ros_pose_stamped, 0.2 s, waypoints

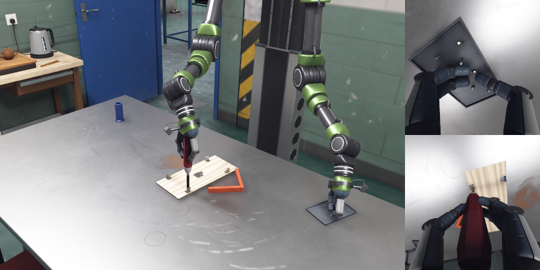R 619 90 160, 0 1 -100, -26 -97 -1, 19, tips 0 -18 145, 12 18 146, -12 18 146. L 365 540 3, 5 -1 -100, 85 53 3, 7, tips 0 13 129, 12 -11 131, -12 -11 130. Base. Camera 1447 882 836, -67 -59 -46, -67 75 2
right_pose: {position: {x: 0.6188, y: 0.0899, z: 0.1604}, orientation: {x: -0.991, y: 0.132, z: 0.001, w: 0.004}}
right_gripper: {position: 0.0189}
right_thumb: {thumb_x: 0.0000, thumb_y: -0.0180, thumb_z: 0.1449}
right_index: {index_x: 0.0115, index_y: 0.0177, index_z: 0.1457}
right_middle: {middle_x: -0.0115, middle_y: 0.0182, middle_z: 0.1456}
left_pose: {position: {x: 0.3651, y: 0.5395, z: 0.0034}, orientation: {x: 0.485, y: 0.874, z: 0.006, w: 0.023}}
left_gripper: {position: 0.0066}
left_thumb: {thumb_x: 0.0000, thumb_y: 0.0130, thumb_z: 0.1294}
left_index: {index_x: 0.0115, index_y: -0.0108, index_z: 0.1308}
left_middle: {middle_x: -0.0115, middle_y: -0.0106, middle_z: 0.1305}
base: {forward: 0.0000, left: 0.0000, turn_left: 0.000}

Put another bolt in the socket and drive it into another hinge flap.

right_pose: {position: {x: 0.6188, y: 0.0901, z: 0.1565}, orientation: {x: -0.991, y: 0.132, z: 0.001, w: 0.004}}
right_gripper: {position: 0.0044}
right_thumb: {thumb_x: 0.0000, thumb_y: -0.0001, thumb_z: 0.1374}
right_index: {index_x: 0.0115, index_y: 0.0019, index_z: 0.1388}
right_middle: {middle_x: -0.0115, middle_y: 0.0017, middle_z: 0.1389}
left_pose: {position: {x: 0.3631, y: 0.5378, z: -0.0008}, orientation: {x: 0.485, y: 0.874, z: 0.002, w: 0.022}}
left_gripper: {position: 0.0000}
left_thumb: {thumb_x: 0.0000, thumb_y: 0.0080, thumb_z: 0.1294}
left_index: {index_x: 0.0115, index_y: -0.0058, index_z: 0.1309}
left_middle: {middle_x: -0.0115, middle_y: -0.0056, middle_z: 0.1305}
base: {forward: 0.0000, left: -0.0002, turn_left: 0.000}
